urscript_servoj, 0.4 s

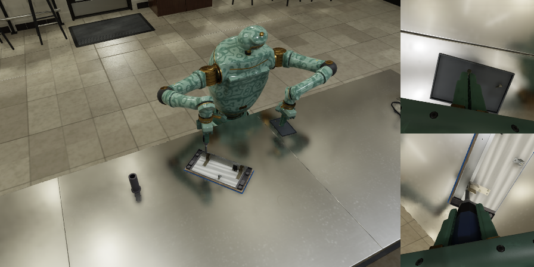R joints 119 75 -84 103 146 -133 4, 499 -426 157, 0 0 -100, 97 -26 0, 30. L joints 116 31 -101 116 -112 87 -34, 475 70 43, 1 -14 -99, -100 4 -1, 2. Torso joints 147. Base. Camera 1472 -873 1192, -67 29 -68, 41 91 -2
servoj([2.0844, 1.3043, -1.4600, 1.7955, 2.5445, -2.3282, 0.0627]) # right
rq_move(186) # right
servoj([2.0245, 0.5480, -1.7544, 2.0297, -1.9632, 1.5129, -0.5918]) # left
rq_move(251) # left
set_torso([0.147])
set_base([0.000, 0.000, 0.0000])

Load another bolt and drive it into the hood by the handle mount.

servoj([2.0775, 1.3085, -1.4576, 1.7943, 2.5363, -2.3198, 0.0512]) # right
rq_move(255) # right
servoj([1.8082, 0.5648, -1.5659, 1.8579, -1.9396, 1.2007, -0.4866]) # left
rq_move(255) # left
set_base([0.000, 0.000, 0.0001])
